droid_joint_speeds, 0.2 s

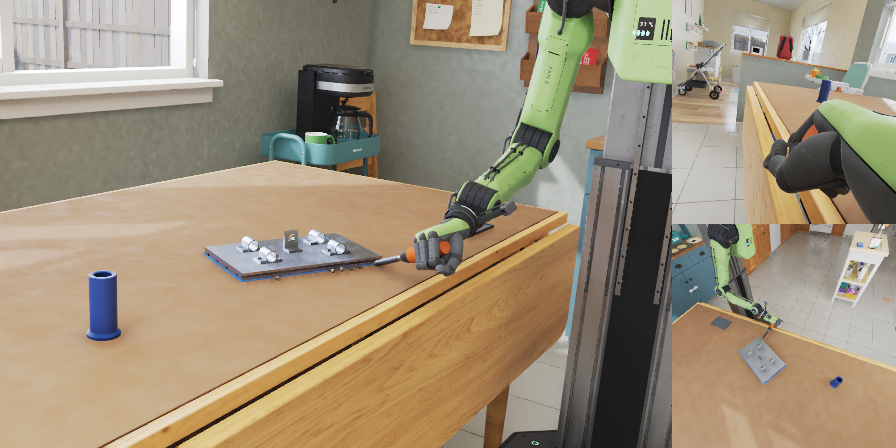R joints -18 13 97 -14 43, 456 -221 25, 51 28 -81, 83 -42 38, 0, tips 35 64 102, 20 38 68, 5 37 67, -10 34 61. Torso joints 762. Base. Camera 1667 365 466, -81 -54 -25, -57 82 5

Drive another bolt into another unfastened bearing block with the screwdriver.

[0.05, -0.02, 0.01, -0.15, 0.01, 1.00, 0.000, 0.000, 0.000, 0.000, 0.000, 0.000, 0.000, 0.000, 0.000, 0.000, 0.000, 0.000, 0.000, 0.000, 0.000, 0.00]
